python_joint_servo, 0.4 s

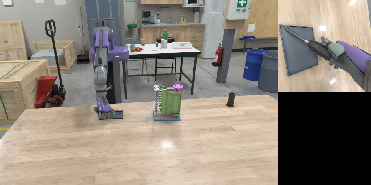R joints -1 77 237 -1 -61 -40, 782 0 32, -21 -40 -89, 75 52 -41, 0, tips 65 96 79, 21 44 88, 5 35 82, -11 32 77, -28 39 73. Torso joints 679. Base. Camera 1826 121 659, -90 10 -42, 11 99 -1
arm.servo_j([-0.016, 1.348, 0.237, -0.015, -1.066, -0.691])
arm.gripper.move(0.000)
arm.move_thumb(0.065, 0.096, 0.079)
arm.move_index(0.021, 0.044, 0.088)
arm.move_middle(0.005, 0.035, 0.082)
arm.move_ring(-0.011, 0.032, 0.077)
arm.move_little(-0.028, 0.039, 0.073)
torso.move(0.679)
base.move(0.000, 0.000, 0.000)

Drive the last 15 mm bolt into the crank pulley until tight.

arm.servo_j([0.044, 1.316, 0.214, 0.309, -0.891, -1.011])
arm.move_thumb(0.064, 0.096, 0.079)
arm.move_index(0.021, 0.042, 0.083)
arm.move_middle(0.005, 0.035, 0.077)
arm.move_ring(-0.011, 0.032, 0.072)
arm.move_little(-0.028, 0.039, 0.071)
